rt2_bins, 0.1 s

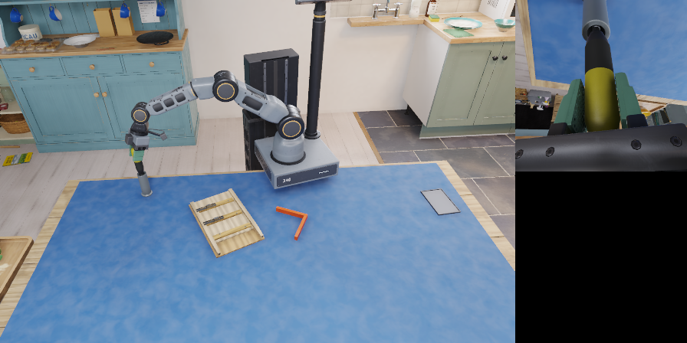R -19 -634 208, 9 -32 -94, 96 29 -1, 32. Base. Camera 1340 -518 1085, -76 22 -61, 30 95 -3

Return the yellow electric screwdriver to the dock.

0 128 128 126 128 128 128 254 128 128 128
